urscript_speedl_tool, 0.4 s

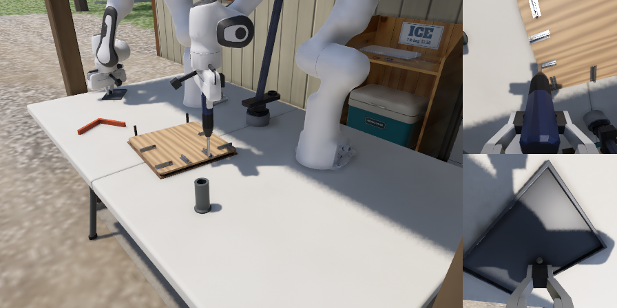R -622 568 1694, 0 100 0, -63 0 -78, 0. L -74 369 1007, 0 100 0, -30 -1 95, 33. Camera 587, 0 48 88, 100 0 0

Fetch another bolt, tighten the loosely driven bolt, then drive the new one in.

speedl(in_tool([0.000, 0.000, 0.000, 0.00, 0.00, 0.00]), a=5) # right
rq_move(226) # right
speedl(in_tool([0.000, 0.000, 0.000, 0.00, 0.00, 0.00]), a=5) # left
rq_move(255) # left
